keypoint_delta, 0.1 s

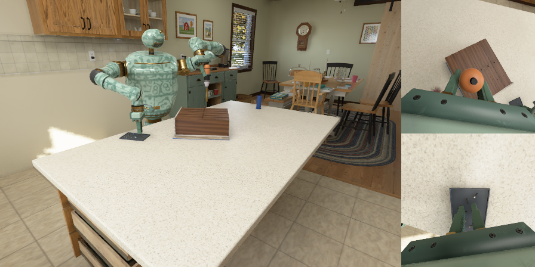R -349 440 1218, 0 100 0, 1 0 -100, 16. L 41 144 1433, 36 86 -36, -70 -1 -71, 35. Base. Camera 1240, 0 35 94, 100 0 0

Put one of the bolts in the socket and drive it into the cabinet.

R500507502500500509501499485 L500499500524500525475500475 B500500500
